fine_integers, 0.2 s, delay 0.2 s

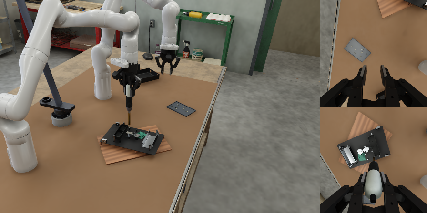R 364 41 246, 1 -3 -100, -95 31 -2, 31. L 451 329 251, 0 0 -100, -94 -34 0, 33. Camera 830 -972 829, -25 82 -51, 94 33 6
36438,4053,24633,18413,-25338,443,3070,45114,32940,25149,-25659,18044,23,3288

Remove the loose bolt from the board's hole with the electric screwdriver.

36532,4150,24421,15740,-27049,402,2066,45136,32927,25150,-25662,18023,10,3288
